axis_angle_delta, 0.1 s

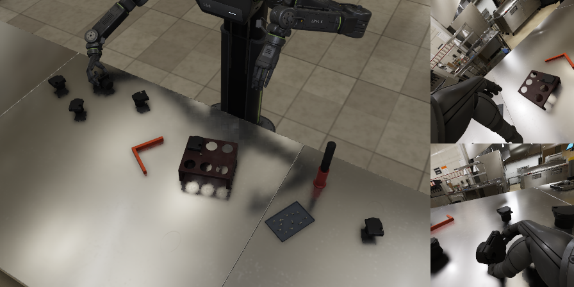R 428 -435 34, 15 79 -60, 98 -19 0, 48, tips 12 9 104, 20 69 105, 5 69 106, -8 34 55, -18 33 50. L 426 326 375, -1 0 -100, -100 0 1, 81, tips 13 10 103, 18 -89 104, 3 -90 105, -11 -90 102, -24 -88 86. Base. Camera 1447 742 1326, -56 -33 -76, -50 87 0

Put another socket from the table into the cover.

right position: 0.0 0.1 0.0; gripper: 3.1; thumb: 0.1 1.2 -0.1; index: -0.1 -0.5 0.0; middle: 0.0 -0.5 -0.1; ring: 0.0 0.0 -0.2; little: 0.0 0.0 -0.2
left position: 0.0 0.0 0.0
